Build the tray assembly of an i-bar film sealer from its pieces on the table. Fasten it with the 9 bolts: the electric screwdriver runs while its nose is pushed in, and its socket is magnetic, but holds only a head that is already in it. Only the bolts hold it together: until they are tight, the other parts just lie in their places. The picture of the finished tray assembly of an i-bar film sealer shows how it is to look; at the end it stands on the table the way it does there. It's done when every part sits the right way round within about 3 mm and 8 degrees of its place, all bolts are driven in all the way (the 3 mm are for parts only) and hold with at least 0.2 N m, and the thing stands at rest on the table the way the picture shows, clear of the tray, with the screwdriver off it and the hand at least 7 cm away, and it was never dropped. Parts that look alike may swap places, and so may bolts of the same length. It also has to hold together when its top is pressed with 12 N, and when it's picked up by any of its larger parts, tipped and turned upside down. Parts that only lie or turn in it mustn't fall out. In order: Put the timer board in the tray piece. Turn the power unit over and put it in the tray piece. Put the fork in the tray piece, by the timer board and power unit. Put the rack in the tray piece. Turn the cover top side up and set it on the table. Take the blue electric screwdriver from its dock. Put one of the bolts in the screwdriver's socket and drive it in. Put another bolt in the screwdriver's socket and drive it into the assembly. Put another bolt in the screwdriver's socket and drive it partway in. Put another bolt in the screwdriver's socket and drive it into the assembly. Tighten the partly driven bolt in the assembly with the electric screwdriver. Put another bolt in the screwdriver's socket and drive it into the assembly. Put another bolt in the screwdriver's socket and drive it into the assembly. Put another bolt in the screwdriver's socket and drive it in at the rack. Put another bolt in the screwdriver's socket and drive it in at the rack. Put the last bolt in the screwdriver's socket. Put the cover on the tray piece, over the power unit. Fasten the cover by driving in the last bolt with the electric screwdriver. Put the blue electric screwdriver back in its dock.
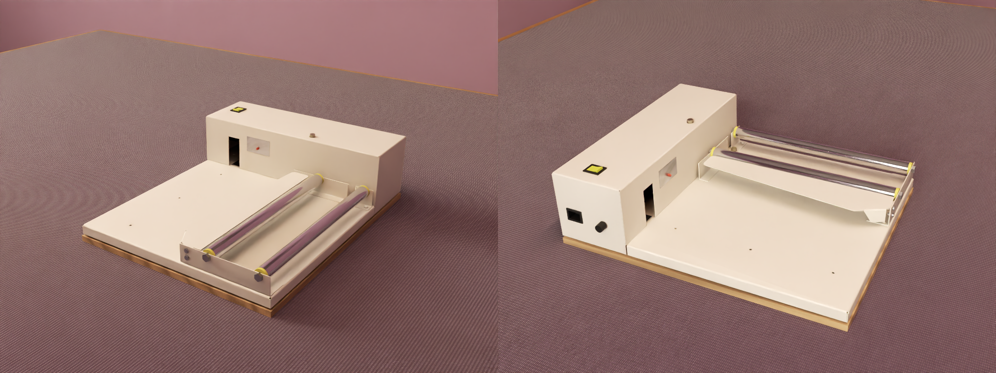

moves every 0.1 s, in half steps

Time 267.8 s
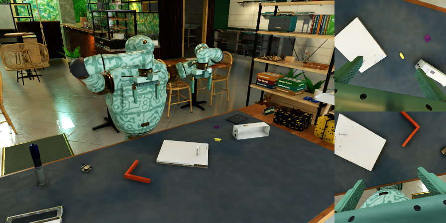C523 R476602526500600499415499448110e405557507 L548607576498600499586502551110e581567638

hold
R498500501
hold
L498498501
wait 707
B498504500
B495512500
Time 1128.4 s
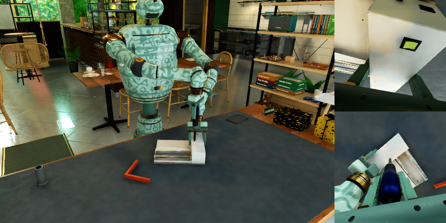C523 R538626530499600499452499412035e465564543 L542675538496587450600501493070e570582616

hold
hold
hold
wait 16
R496498502
R494500505
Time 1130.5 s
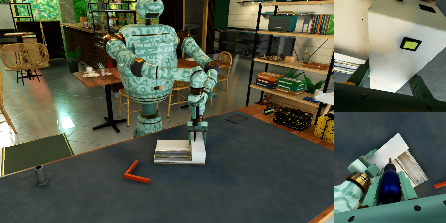C523 R538626530499600499452499412035e465564543 L542675538496587450600501493070e570582616

R490504507
R493504503
R496506502
R500506500
R500506500
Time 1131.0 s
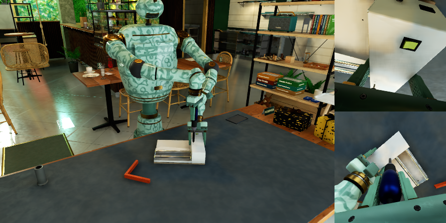C523 R537628531499600499452499412035e464566543 L542675538496587450600501493070e570582616

R498506501
R498504501
R497502499 L498498501
R500500500
R498500501
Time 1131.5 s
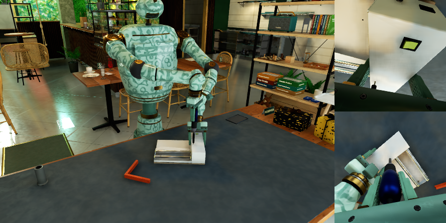C523 R537629530499600499452499412035e464566543 L542675538496587450600501493070e570582616

R498500501
R498502501
R498498501 L498496501500500500500
hold
hold
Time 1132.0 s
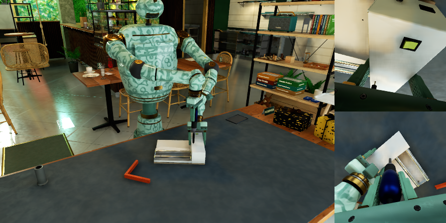C523 R537629530500600499452499412035e464566543 L542675538496587450600501493070e570582616

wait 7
R498498501
R497498499
R499498498
hold
R501498502
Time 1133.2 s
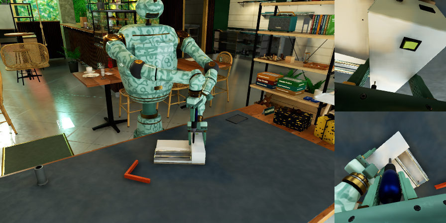C523 R537629530499600499452499412035e464566543 L542675538496587450600500493070e570582616

R501498502
R502498504
hold
R498498505
R495498504
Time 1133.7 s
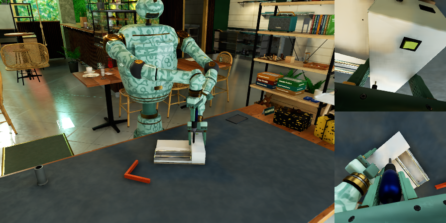C523 R537629531500600499452499412035e464566543 L542675538496587450600501493070e570582616

R494498501
hold
R497500499
R498498496
R500498496
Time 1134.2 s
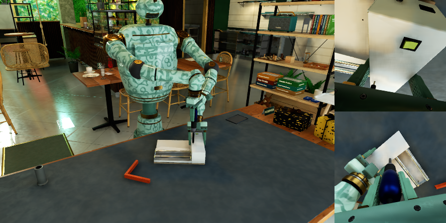C523 R536629530500600500452499412035e464567543 L542675538496587450600500493070e570582616

R502498499
R502498504
R500496504
hold
hold
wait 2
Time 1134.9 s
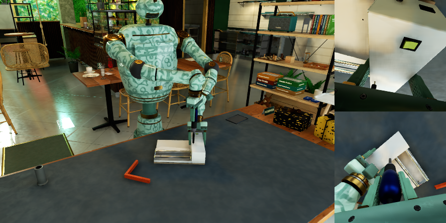C523 R537630530499600499452499412035e464566543 L542675538496587450600501493070e570582616

Re498530510
hold
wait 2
R498500501
hold
hold
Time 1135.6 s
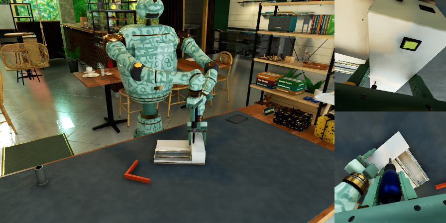C523 R537629530500600499452499412035e464570544 L542675538496587450600500493070e570582616

R501502502
hold
R498502501
hold
hold
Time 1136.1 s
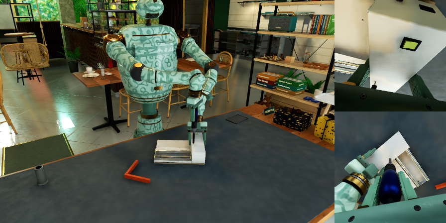C523 R537630530500600499452499412035e464570544 L542675538496587450600500493070e570582616

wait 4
R500500500
R501496502
R501496502
R501496502
R500498504
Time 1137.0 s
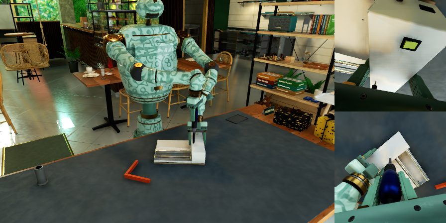C523 R537629530499600499452499412035e464570545 L542675538496587450600501493070e570582616

hold
R497498504
R495498503
R494500501
hold
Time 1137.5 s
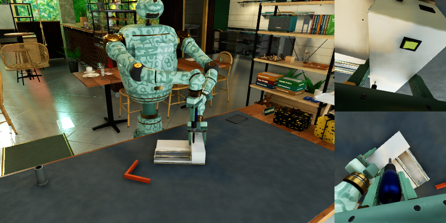C523 R537629531500600499452499412035e463571544 L542675538496587450600500493070e570582616

R498498496
R500498496
R501498497
R502498499
R504498503
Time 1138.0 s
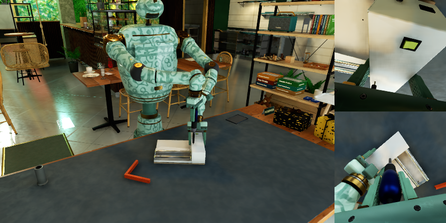C523 R537630530499600499452499412035e464570545 L542675538496587450600501493070e570582616

R504498505
R503498505499500498500
R499498507
R496498506
R495498504
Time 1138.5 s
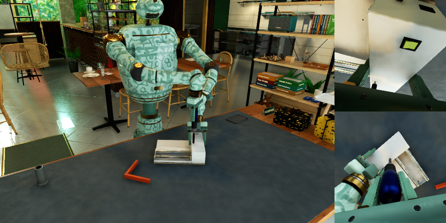C523 R537630531499600498452498412035e464571545 L542675538496587450600501493070e570582616

R495498503
R496500500
R496500497
R502498499
R503498501
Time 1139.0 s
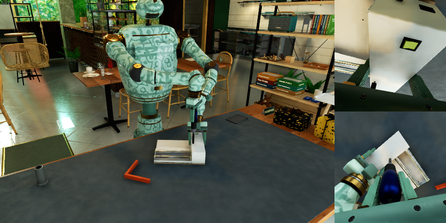C523 R537630530500600499452499412035e463571544 L542675538496587450600500493070e570582616

hold
hold
hold
hold
Re503524516
hold
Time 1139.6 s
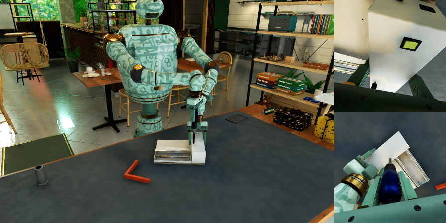C523 R537630530499600499452499412035e464573546 L542675538496587450600501493070e570582616

hold
hold
R501498502 L498498501
R501500502 L498500501
R502500499
R502500499
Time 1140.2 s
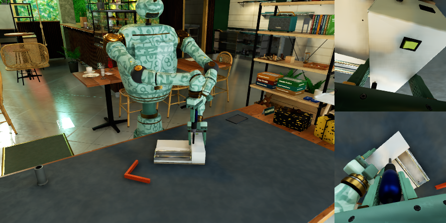C523 R537631530499600499452499412035e465574547 L542675538496586450600500493070e569582616

R503500501 L500500500
hold
R500500504
hold
R497500504 L498498501
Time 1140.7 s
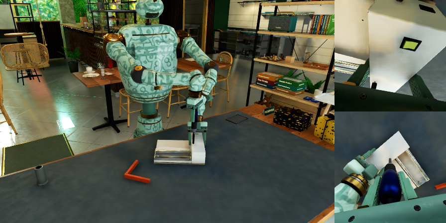C523 R537631531499600498452498412035e465574547 L542675538496586450600501493070e569582616

R496500502
R497500499 L497498499
R497498499
R499498498
R501498497 L499498498
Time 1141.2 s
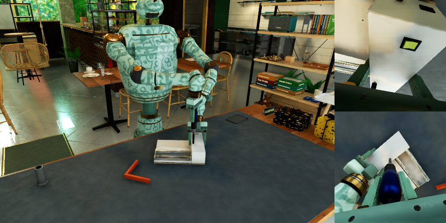C523 R537631530500600499452499412035e464574547 L542675538496586450600501493070e569582616

R503498496
R504498498
R501498502 L500498500
hold
L498498501
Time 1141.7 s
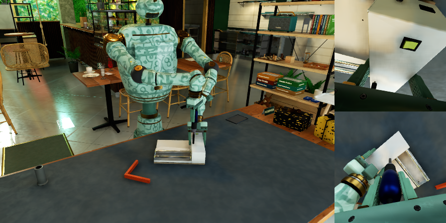C523 R537631530499600499452499412035e465574547 L542675538496587450600501493070e569582616

hold
hold
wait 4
R498500501
R497504504
R497506504
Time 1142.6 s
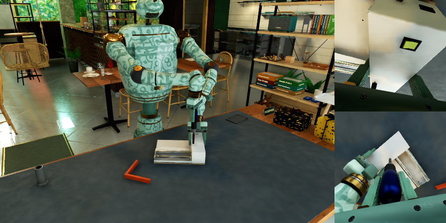C523 R537631531500600498452498412035e464574547 L542675538496587450600501493070e569582616

R498510501
R498510501
hold
hold
R497508504
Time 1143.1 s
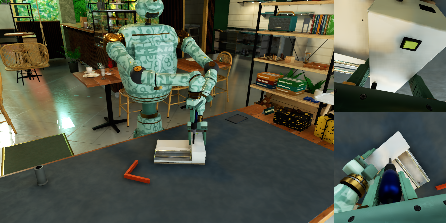C523 R537631531500600498452498412035e464574547 L542675538496587450600500493070e569582616

hold
hold
hold
hold
R499508503
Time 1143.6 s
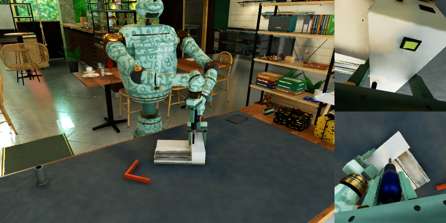C523 R537632531500600498452498412035e464575547 L542675538496587450600500493070e569582616

hold
hold
hold
hold
hold
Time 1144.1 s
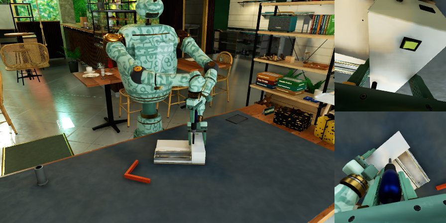C523 R537632531500600498452498412035e464575547 L542675538496587450600500493070e569582616

hold
R497508504
hold
hold
R498508501
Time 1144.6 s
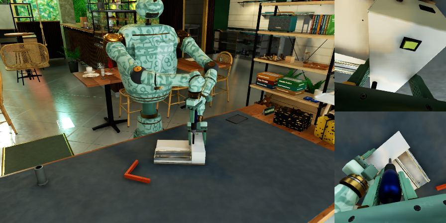C523 R537632531500600498452498412035e464575547 L542675538496587450600500493070e569582616

hold
hold
hold
hold
hold
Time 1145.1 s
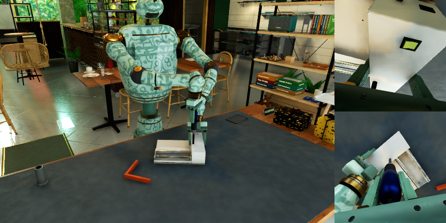C523 R537632531500600498452498412035e464575547 L542675538496587450600500493070e569582616

hold
hold
hold
hold
hold
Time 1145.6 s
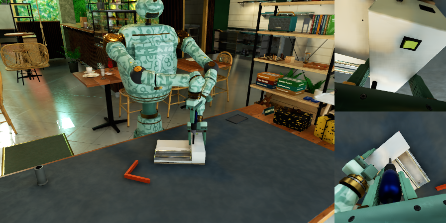C523 R537632531500600498452498412035e464575547 L542675538496587450600500493070e569582616

hold
hold
hold
hold
hold
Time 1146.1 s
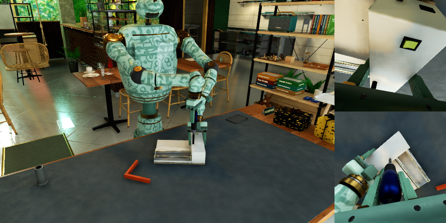C523 R537632531500600498452498412035e464575547 L542675538496587450600500493070e569582616

hold
hold
hold
hold
hold
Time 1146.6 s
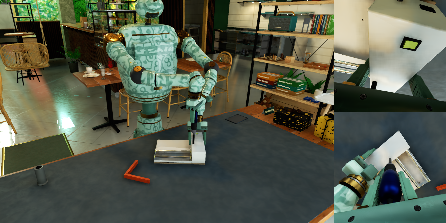C523 R537632531500600498452498412035e464575547 L542675538496586450600501493070e569582616

hold
L500500500500500500514
R497502504 L498500501500500500510
R499496503
R499488503
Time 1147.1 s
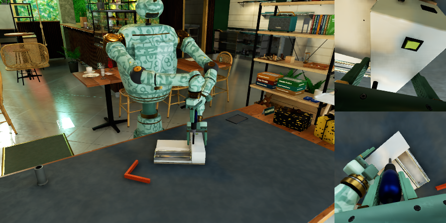C523 R537631531500600498452498412035e464575547 L542675538496587450600501493084e569582616

R499474503 L503498501
R499450503 L502492504500500500506
R498438501 L500486509
R498438501 L500478513
R500446500 L499468521
